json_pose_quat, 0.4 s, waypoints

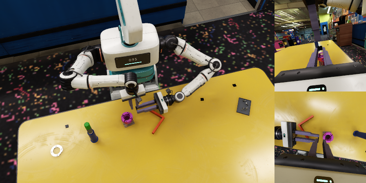R 365 -34 182, 0 1 -100, 13 -99 -1, 22. L 362 -14 128, 13 -99 -3, -99 -13 -3, 20. Base. Camera 1045 -69 1379, -54 5 -84, 16 99 -5
{"right": {"position": [0.365, -0.034, 0.182], "rotation": [0.005, -0.998, -0.066, -0.002], "gripper": 0.022}, "left": {"position": [0.362, -0.014, 0.128], "rotation": [0.455, 0.531, -0.480, 0.530], "gripper": 0.020}, "base": [0.000, 0.000, 0.000]}

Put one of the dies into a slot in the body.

{"right": {"position": [0.366, -0.034, 0.182]}, "left": {"position": [0.362, -0.024, 0.131], "rotation": [0.464, 0.532, -0.467, 0.533], "gripper": 0.017}}
